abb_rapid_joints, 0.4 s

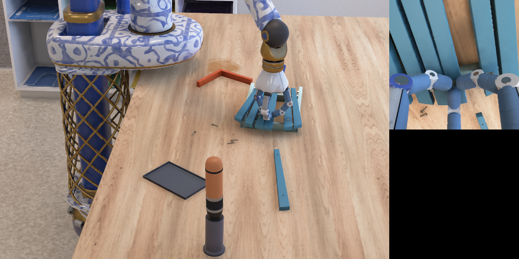R joints 42 56 -7 76 8 48 -2, 452 -408 42, 0 0 -100, 66 -75 0, 8, tips 0 -12 132, 11 6 133, -10 6 132. Torso joints 522. Base. Camera 364 -2064 903, -7 87 -48, 100 8 0
MoveAbsJ [41.7,56.1,-7.4,75.8,8.0,48.4,-2.2], vmax, fine, tool0;
g_MoveTo 8.0;
Set_thumb [0.0,-11.8,131.9];
Set_index [10.9,5.8,132.6];
Set_middle [-10.3,5.9,132.3];
Set_torso [521.6];
Set_base [0.0,0.0,0.0];

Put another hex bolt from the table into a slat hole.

MoveAbsJ [41.6,54.6,-7.6,75.9,7.9,49.8,-2.1], vmax, fine, tool0;
g_MoveTo 8.9;
Set_thumb [0.0,-12.7,132.9];
Set_index [11.4,5.6,132.6];
Set_middle [-10.4,6.1,132.3];
